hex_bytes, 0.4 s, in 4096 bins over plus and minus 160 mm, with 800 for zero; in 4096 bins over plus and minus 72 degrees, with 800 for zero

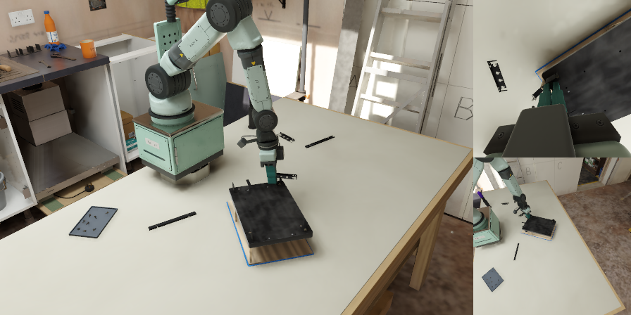R 94 747 1154, 11 99 -1, -17 1 -99, 6. Camera 838, -2 50 87, 100 3 0

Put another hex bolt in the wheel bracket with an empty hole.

8058057FC8077FF7FEC66
